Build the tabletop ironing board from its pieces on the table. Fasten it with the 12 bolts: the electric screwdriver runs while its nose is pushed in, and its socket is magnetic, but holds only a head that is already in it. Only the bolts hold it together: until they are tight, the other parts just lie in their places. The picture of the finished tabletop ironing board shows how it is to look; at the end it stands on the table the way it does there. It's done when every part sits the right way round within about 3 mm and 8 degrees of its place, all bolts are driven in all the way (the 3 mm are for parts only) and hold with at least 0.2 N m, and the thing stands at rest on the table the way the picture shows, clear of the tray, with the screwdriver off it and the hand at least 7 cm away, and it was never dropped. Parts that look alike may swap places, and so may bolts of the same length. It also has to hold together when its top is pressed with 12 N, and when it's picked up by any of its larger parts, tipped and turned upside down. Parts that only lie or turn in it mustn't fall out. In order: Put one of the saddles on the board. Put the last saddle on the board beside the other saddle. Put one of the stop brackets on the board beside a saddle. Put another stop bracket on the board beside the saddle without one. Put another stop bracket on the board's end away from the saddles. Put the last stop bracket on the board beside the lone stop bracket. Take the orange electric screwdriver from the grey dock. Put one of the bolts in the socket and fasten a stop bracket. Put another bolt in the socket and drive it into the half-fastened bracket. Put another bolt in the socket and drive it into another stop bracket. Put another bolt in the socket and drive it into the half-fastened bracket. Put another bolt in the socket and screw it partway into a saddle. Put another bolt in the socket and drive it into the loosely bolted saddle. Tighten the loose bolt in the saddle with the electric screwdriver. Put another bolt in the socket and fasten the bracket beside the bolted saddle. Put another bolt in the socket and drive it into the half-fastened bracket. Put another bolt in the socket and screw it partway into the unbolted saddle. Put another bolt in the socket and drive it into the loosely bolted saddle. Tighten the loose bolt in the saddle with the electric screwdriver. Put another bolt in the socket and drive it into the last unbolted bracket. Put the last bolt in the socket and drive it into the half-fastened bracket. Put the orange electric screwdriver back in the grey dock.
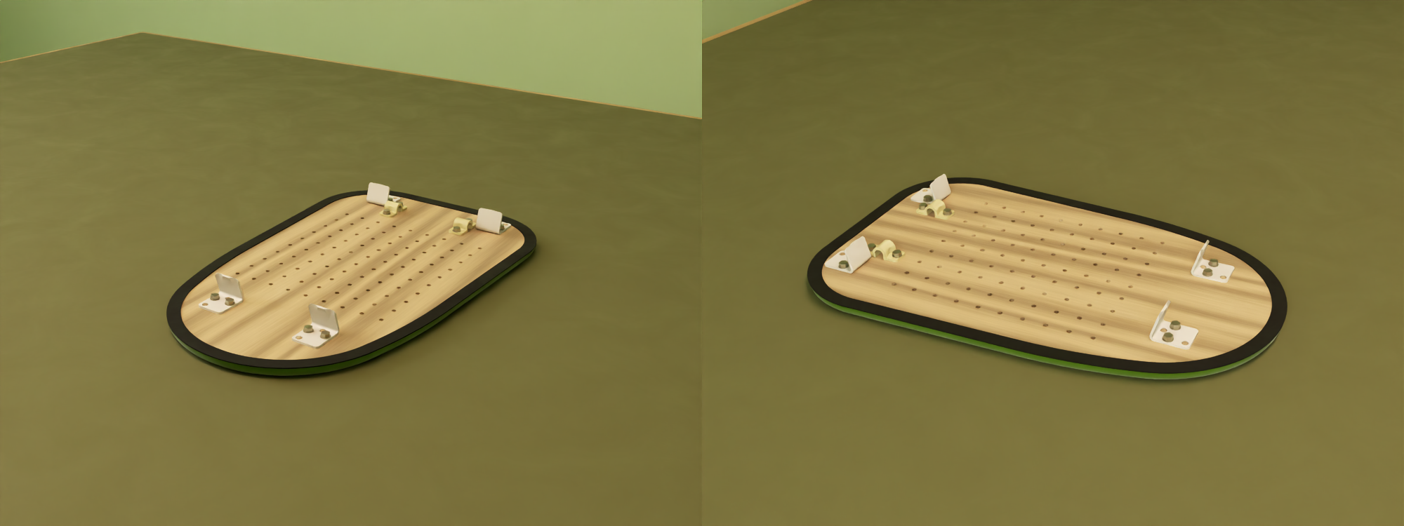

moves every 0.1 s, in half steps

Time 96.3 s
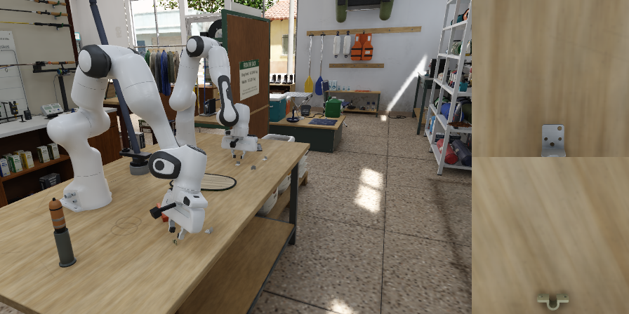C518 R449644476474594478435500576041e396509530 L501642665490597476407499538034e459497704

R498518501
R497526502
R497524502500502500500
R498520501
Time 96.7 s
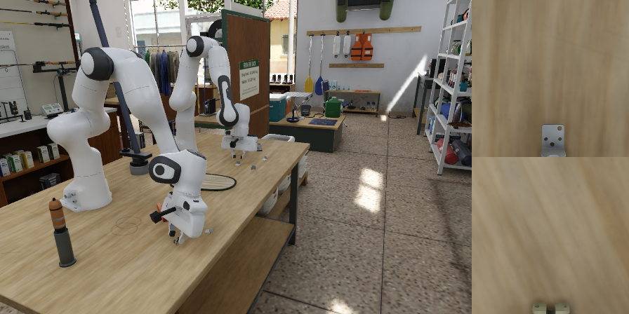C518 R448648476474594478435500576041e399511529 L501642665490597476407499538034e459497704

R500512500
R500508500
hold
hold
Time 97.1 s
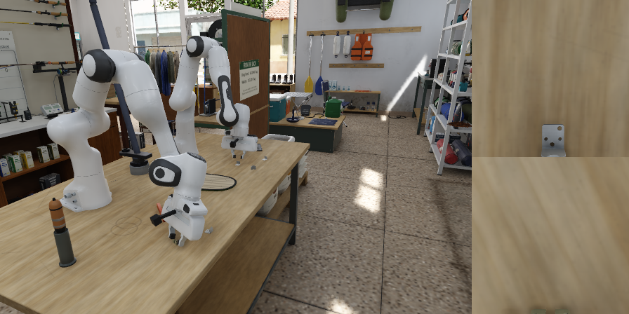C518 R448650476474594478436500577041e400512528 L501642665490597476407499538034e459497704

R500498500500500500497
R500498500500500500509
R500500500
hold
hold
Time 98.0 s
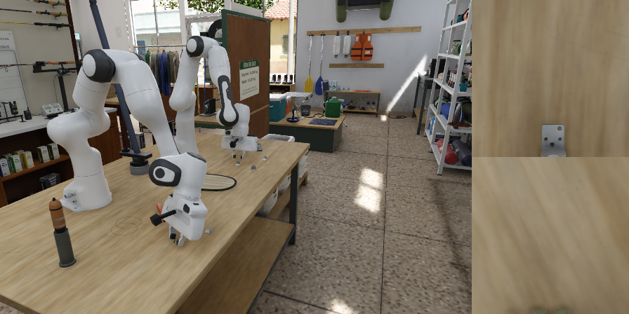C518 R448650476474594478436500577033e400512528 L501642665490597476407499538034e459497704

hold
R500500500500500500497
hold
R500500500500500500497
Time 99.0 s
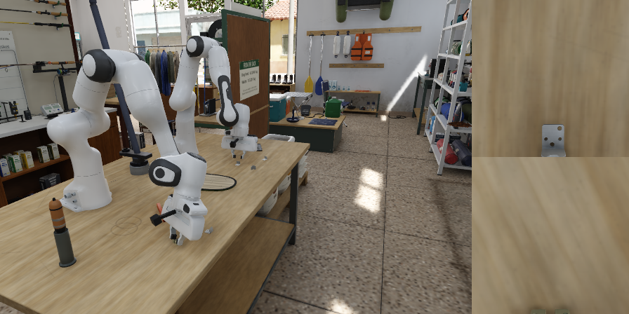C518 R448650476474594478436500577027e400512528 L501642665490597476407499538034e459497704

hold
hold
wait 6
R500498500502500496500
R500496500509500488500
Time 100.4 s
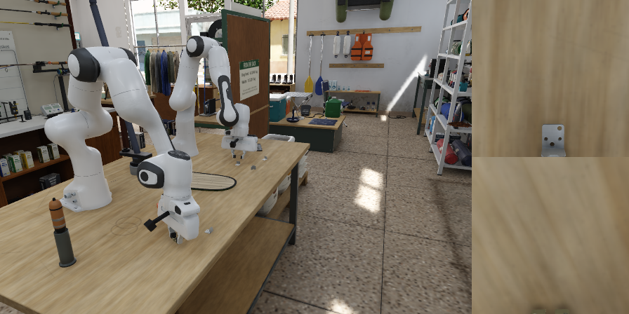C518 R448649477493600494435500576027e393510521 L501642665490597476407499538034e459497704

R499500498523502473500
R500500500523502473500
R500502500525500472500
R500502500525500472500
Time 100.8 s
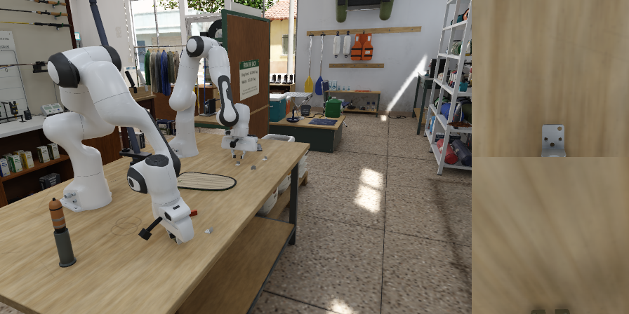C518 R449649477512599511435499576027e383510511 L501642665490597476407499538034e459497704

R499504498523502473500
R500504500522500471500
R500504500523500473500
R499504498519502477500
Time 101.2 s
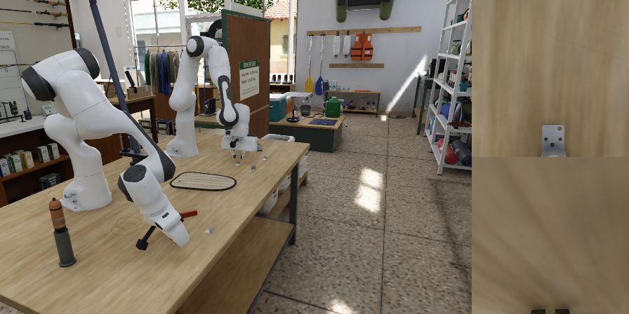C518 R449650477530592526435500576027e369516498 L501642665490597476407499538034e459497704

R499502498515502482500
R499500498
hold
hold
hold
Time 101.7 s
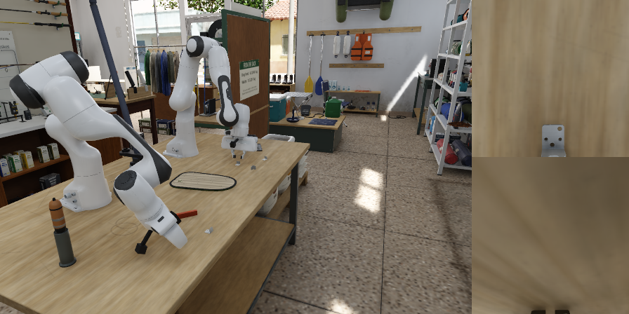C518 R448650476536588530436500577027e363519493 L501642665490597476407499538034e459497704

hold
hold
R500500500500500500514
hold
hold
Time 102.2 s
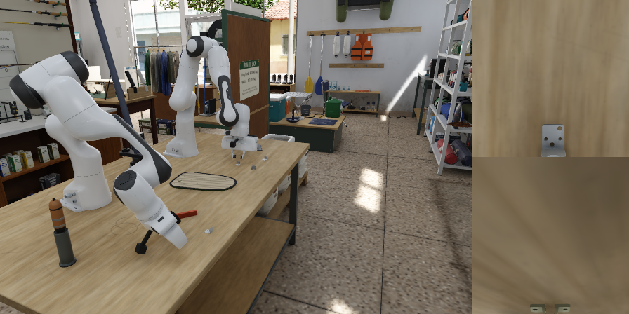C518 R448650476536588530436500577041e363519493 L501642665490597476407499538034e459497704

hold
R500494500
R500478500
R500468500498508504500
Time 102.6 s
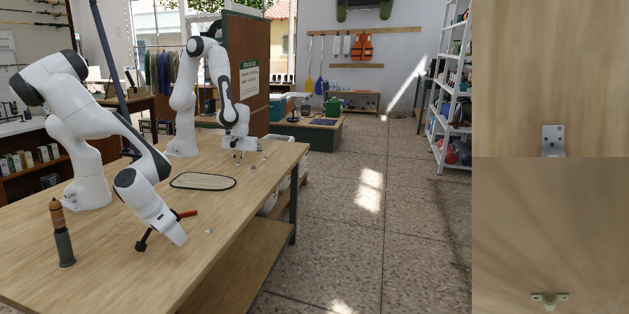C518 R448648477536588530436500577041e362518494 L501642665490597476407499538034e459497704

R502474499493526508500
R502484499489540518497
R499494498488550523509 L500500500
R499498498487554526500
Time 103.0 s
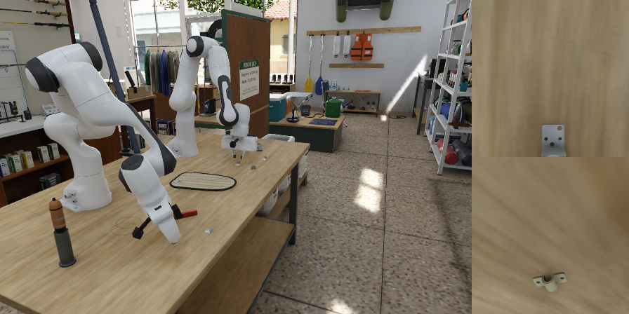C518 R448644476531594513464499593039e370510503 L501642665490597476407499538034e459497704

R498502501490556527497
R500498500493558527496
R499496498496558530500
R499496498499556531497
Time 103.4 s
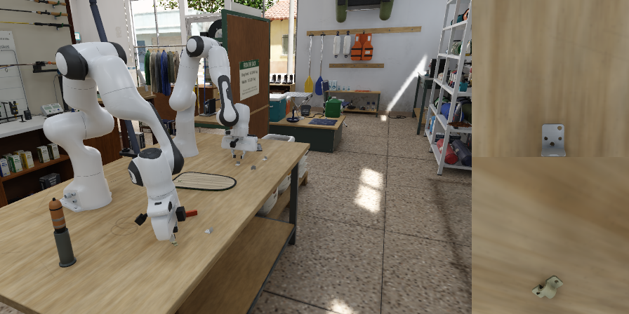C518 R448644476514599501507498600033e385506519 L501642665490597476407499538034e459497704

R500496500501556530500
R498498501504556530497
R498498501507556528500
R497500502511556526497
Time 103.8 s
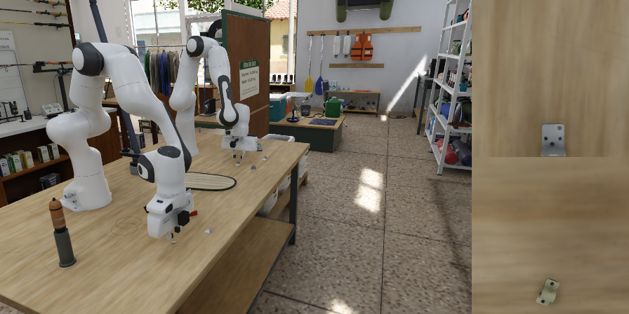C518 R447644476494600504548499588027e393507528 L501642665490597476407499538034e459497704

R498498504514554524500
R499498503515550522497
R501498502514540517500
R501500502510526510500
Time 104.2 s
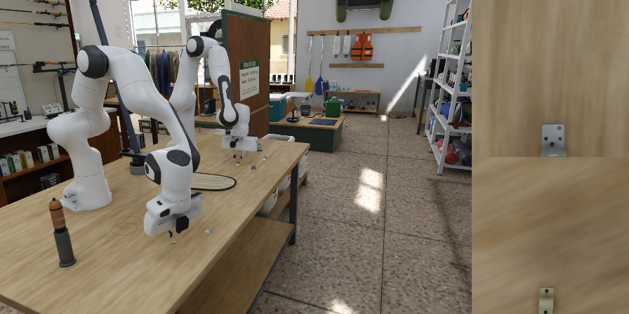C518 R447643477484597518575500567024e396510528 L501642665490597476407499538034e459497704

R500500500505512504500
R498500501501502502500
R500500500
R500500500500498500504
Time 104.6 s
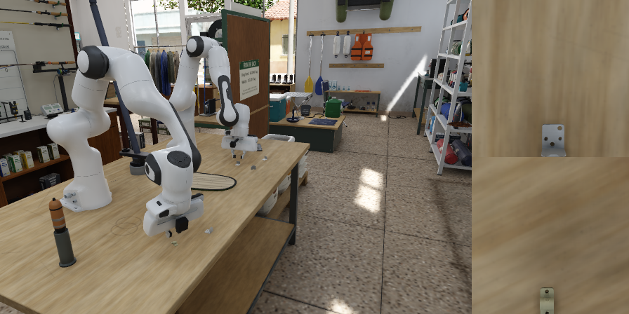C518 R447644477483597520576500564024e397510527 L501642665490597476407499538034e459497704

hold
R500500500
R500500500500500500497
hold
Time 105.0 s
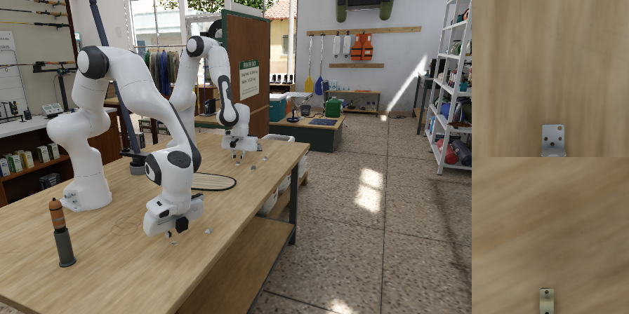C518 R447644477483597520576500565028e397510527 L501642665490597476407499538034e459497704

R499508498
R498518497
R496522498
R499520498
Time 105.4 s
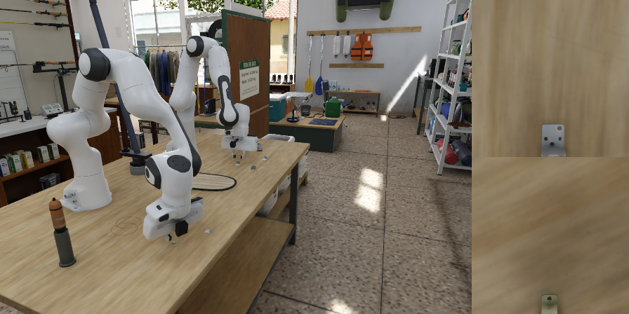C518 R446647477483597520576500565025e398512526 L501642665490597476407499538034e459497704

R499518498
R499516498
R502510499
R500508500
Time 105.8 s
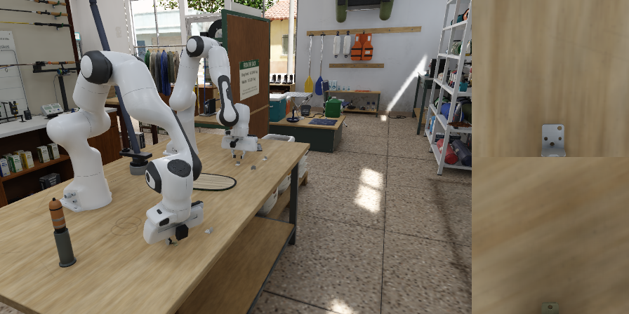C518 R446650477483597520576500565025e400514525 L501642665490597476407499538034e459497704

R500504500
hold
R500500500500500500497
R500500500500500500508
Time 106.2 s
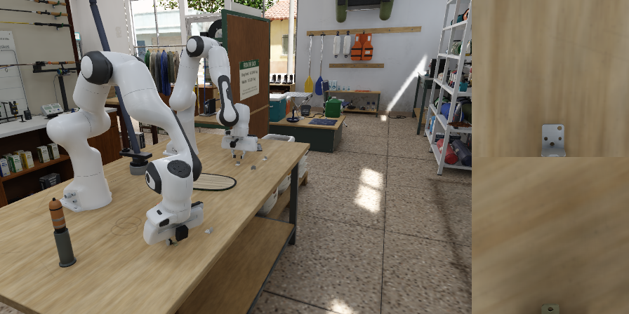C518 R446650477483597520576500565022e400514525 L501642665490597476407499538034e459497704

R500500500500500500497
hold
hold
R500500500500500500497
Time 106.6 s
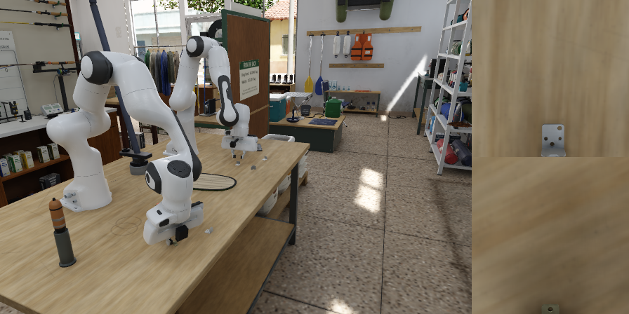C518 R446650477483597520576500565017e400514525 L501642665490597476407499538034e459497704

hold
R500500500500500500497
hold
R500500500500500500497
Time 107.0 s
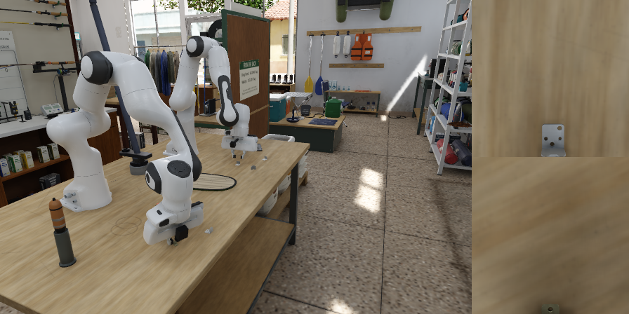C518 R446650477483597520576500565014e400514525 L501642665490597476407499538034e459497704

hold
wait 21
R500498500
R500482500
R500460504
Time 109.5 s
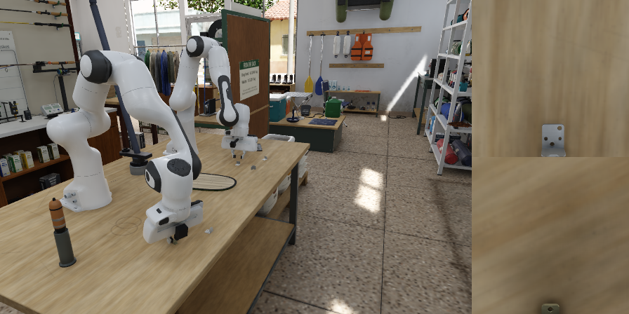C518 R446649477483597520576500565012e399513525 L501642665490597476407499538034e459497704

R500446528500496500500
R497448562500492500500
R493460592500490500500
R491474604500488500500
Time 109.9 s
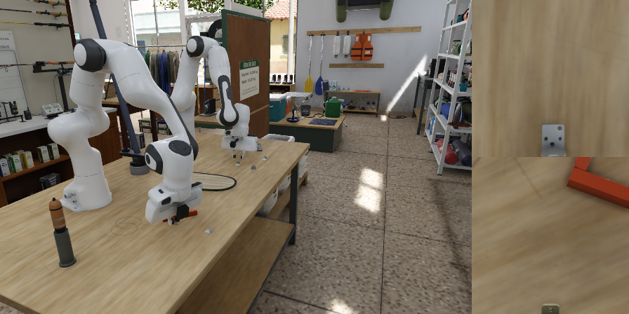C518 R445638491483597519572500569012e392504533 L501642665490597476407499538034e459497704

R491484609500488500500
R490486610501488502500
R490486610501488502500
R491486609501486502500
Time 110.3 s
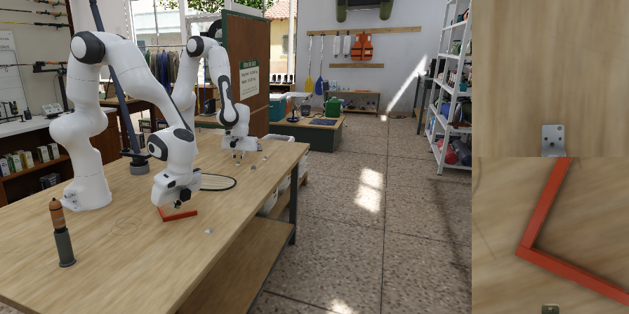C518 R443635515481597517566500575012e385498542 L501642665489597476407499538034e459497704

R492488611500486500500
R492488611502488499500
R490490610503488501500
R491492609501488502500
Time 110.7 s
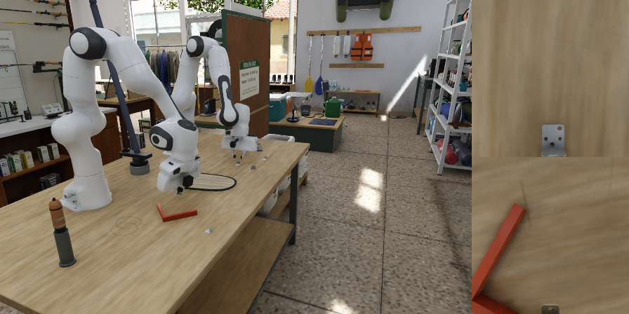C518 R441633538479597515559500581012e379494549 L501642665490597476407499538034e459497704

R492496611500486500500
R492496611502486499500
R490498610503488501500
R490498610500488500500
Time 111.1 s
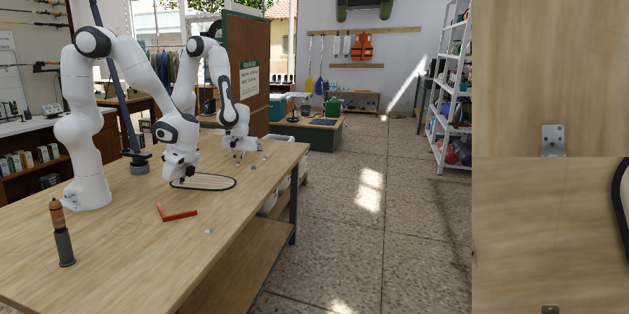C518 R439632562478597513551500586012e376492556 L501642665490597476407499538034e459497704

R491502612500488500500
R492504611502486499500
R491504609503486501500
R491504609503488501500
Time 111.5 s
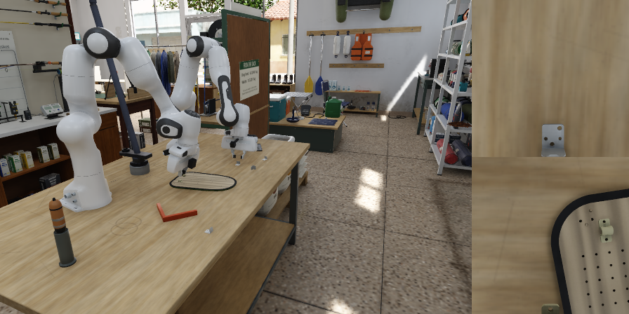C518 R437633586477597510542500591012e377493562 L501642665490597476407499538034e459497704

R491506612502488499500
R489510613500488500500
R490510610500488500500
R491514604502488499500
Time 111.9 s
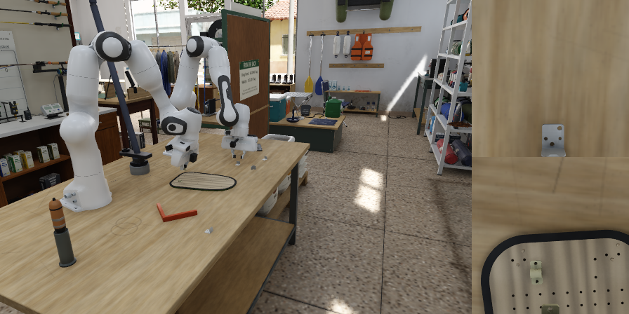C518 R435635609476597508534501594012e381495568 L501642665490597476407499538034e459497704

R493522585502490499500
R496532560502492499500
R499536531
R502534511e526520517
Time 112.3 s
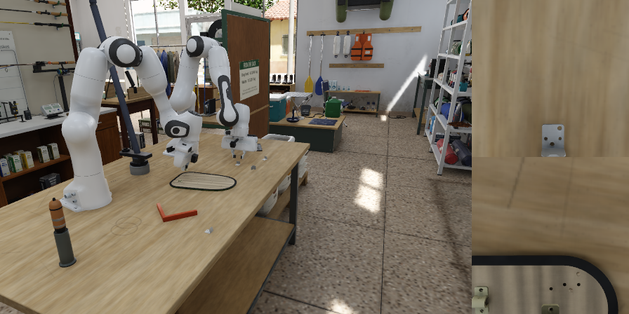C518 R434641620476597507529500596012e388500574 L501642665490597476407499538034e459497704

R502524499
hold
hold
hold
hold
R500500500
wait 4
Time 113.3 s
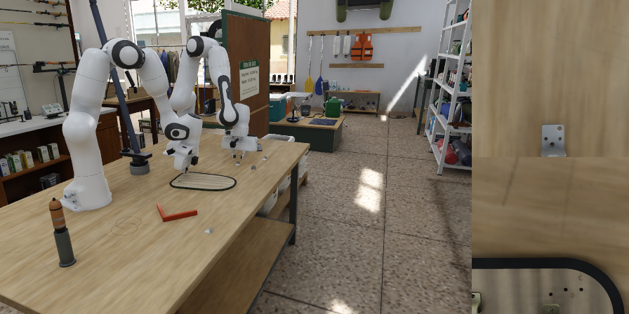C518 R434643620476597508530500595012e390502575 L501642665490597476407499538034e459497704

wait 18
R500504500
R500510500
R500514500
R503514501
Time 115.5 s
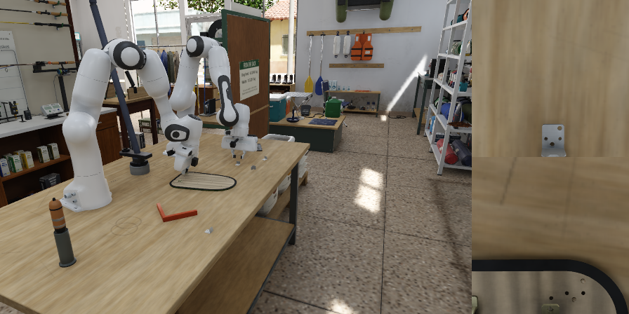C518 R434645620476597508530500595012e391503576 L501642665490597476407499538034e459497704

R503512501
R500510500
R500506500
hold
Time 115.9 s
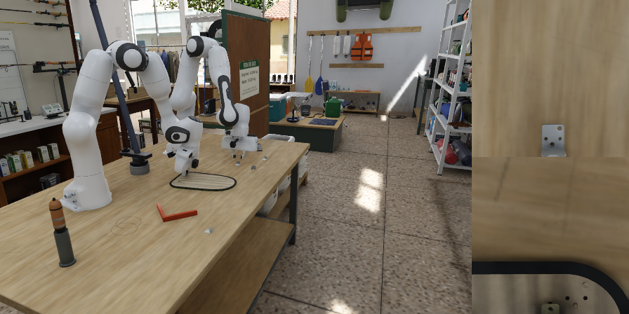C518 R435647620476597508530500596012e393504577 L501642665490597476407499538034e459497704

hold
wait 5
R497502499
hold
R498504501
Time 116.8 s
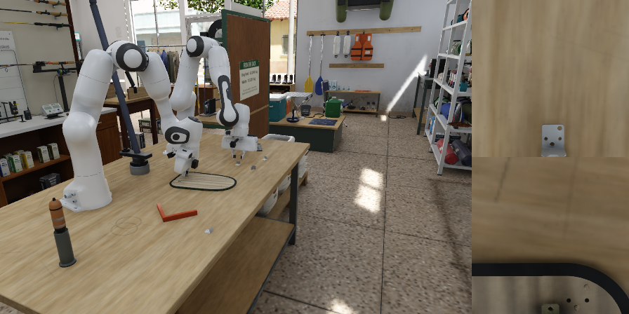C518 R434648620476597508530500595012e393504577 L501642665490597476407499538034e459497704

R501504502
R500506500
hold
hold
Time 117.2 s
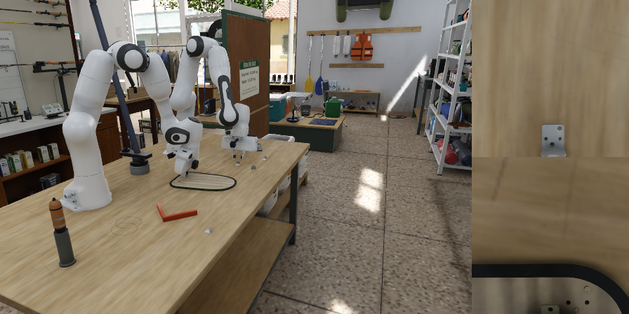C518 R434648620476597508530500595012e394505577 L501642665490597476407499538034e459497704

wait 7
R500502500500500500506
hold
hold
R500500500
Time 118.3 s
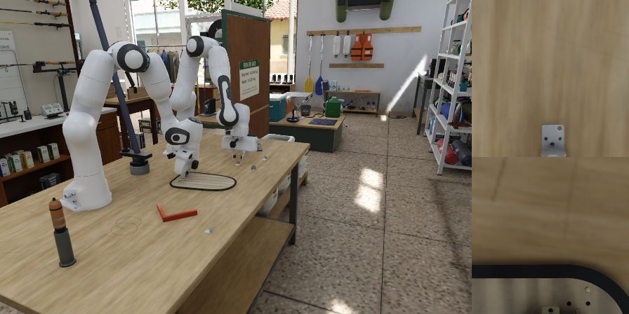C518 R434649620476597508530500595018e394505577 L501642665490597476407499538034e459497704

hold
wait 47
L497508499
L496520500
L496524500499500498500
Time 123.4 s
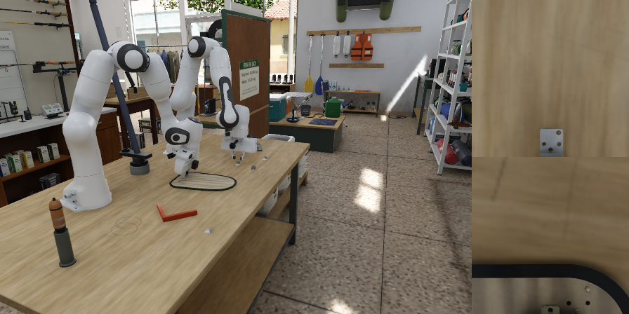C518 R434649620476597508530500595018e394505577 L501645666490597476407499538034e461498704

L497520499
L500516500
L501512502
L500506500
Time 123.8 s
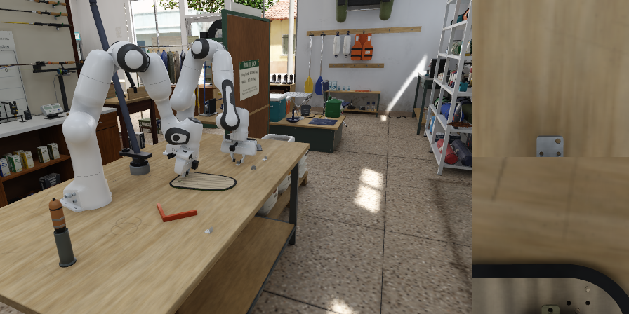C518 R434649620476597508530500595018e394505577 L501648666490597476407500538034e465500704

hold
hold
L500500500500500500497
L500500500500500500496
L500500500500500500508
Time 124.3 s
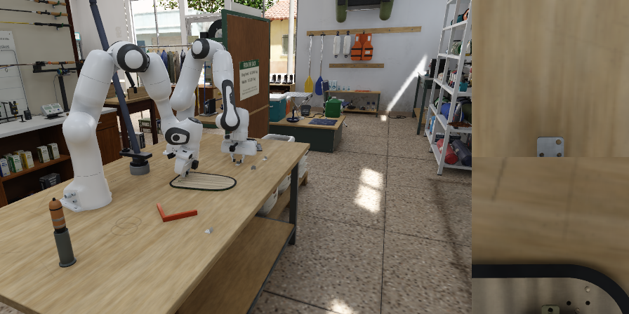C518 R434649620476597508530500595018e394505577 L501648665490597476407500538030e466501703

hold
L500500500500500500497
hold
hold
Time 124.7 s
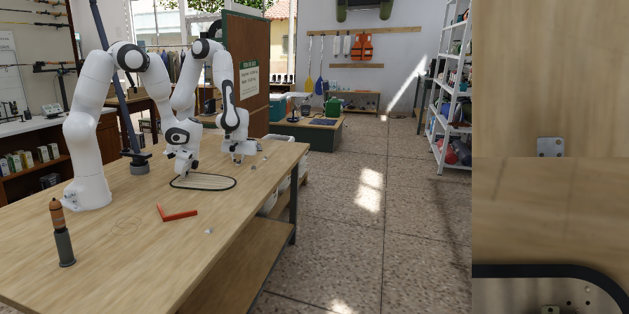C518 R434649620476597508530500595018e394505577 L501648665490597476407500538027e466501703

L500500500500500500497
hold
L500500500500500500497
hold
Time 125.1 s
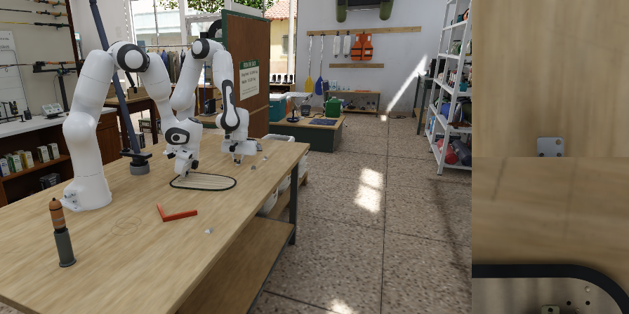C518 R434649620476597508530500595018e394505577 L501648665490597476407500538021e466501703

L500500500500500500497
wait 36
R500484500
R501462497500500500516
R518448483
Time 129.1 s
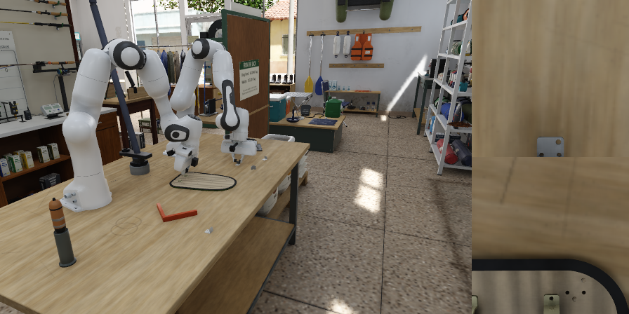C518 R434645620477597508530500595018e391502576 L501648665490597476407500538020e466501703

R537448460499502503500
R555458438499504503500 L500484500
R564470424501506502500 L499460498
R567480415500506500500 L489446476502512499500
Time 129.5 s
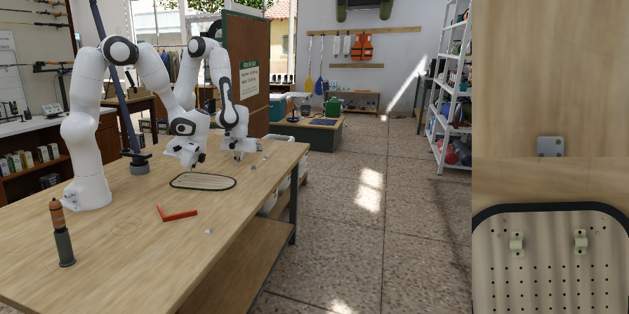C518 R445636608476597508532500595034e387499570 L501644665491597476407500538020e461498704

R566484414500504500500 L471450450500528500500
R561488414498504501500 L456464424500542500500
R555490411498506501500 L447478413500550500500
R550490406 L436486410501554502500
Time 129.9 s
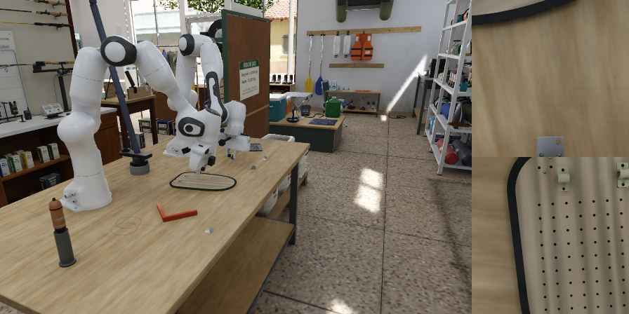C518 R459633587476597509535500594034e390499564 L491636648483597481425500566020e451494701

R551490404500504500500 L431488413500556500500
R545492402500504500500 L423488420500558500500
R541494400500504500500 L415490425498558501500
R538494397500504500500 L407494438498558501500
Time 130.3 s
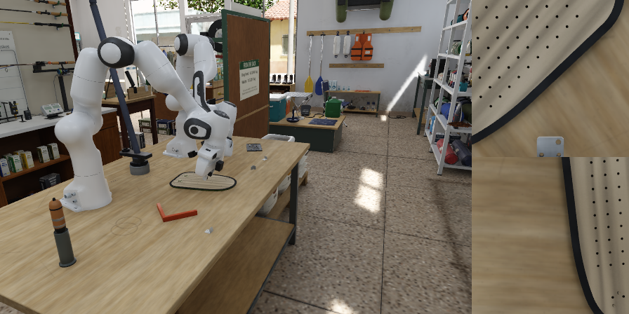C518 R469631566476597510537500593034e393501558 L474633632477597490459500591020e447494696

R533496398500504500500 L401496453500558500500
R529496395 L395498471500558500500
R524500394497502499500 L392500484498556501500
R519500392497504499500 L391504496498550501500
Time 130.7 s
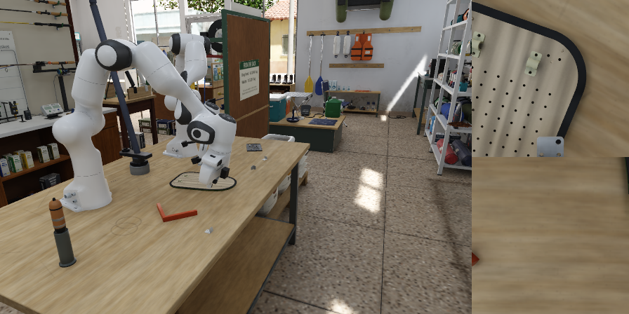C518 R475630543476597510539500592034e396503551 L451633626475597500501500600020e442493693

R512504394 L394506501500548500500
R509504391500502500500 L411514503501540502500e496504486
R505506393500502500500 L437524502501530502500
R498506393 L467532503499516503500
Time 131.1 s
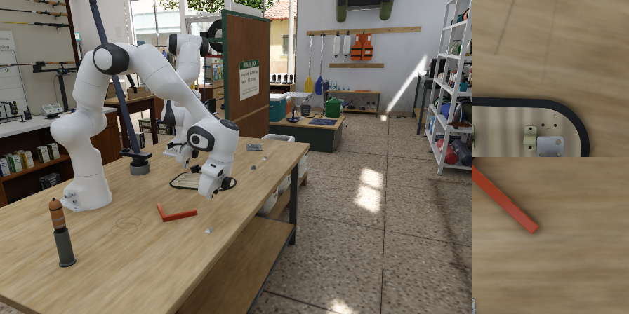C518 R476632520476596511541500591034e399507544 L434637626476597508528499596020e440494690

R493508393 L488534503498506501500
R493512396 L499524503
R494518402500502500500 L500510500
R494526422
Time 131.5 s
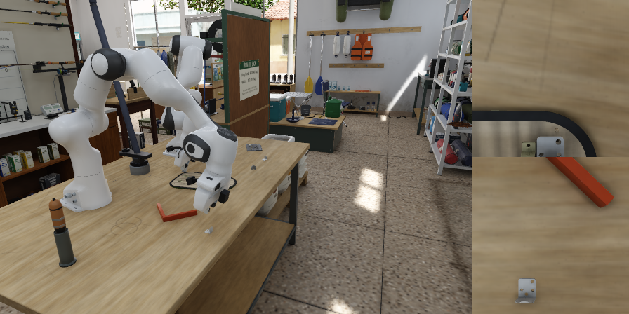C518 R475635499476596511541500591034e402511536 L433641626476597507529500596020e444497686

R494536446
R499540475
R500536493
R501522502
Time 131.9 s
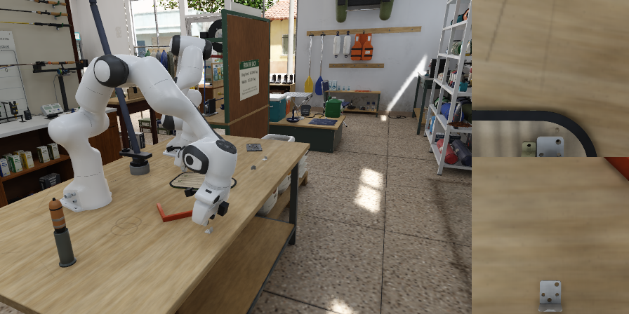C518 R474642493476596511542500591034e406516532 L433641626476597507528500596020e444497686

R500510500
hold
hold
hold
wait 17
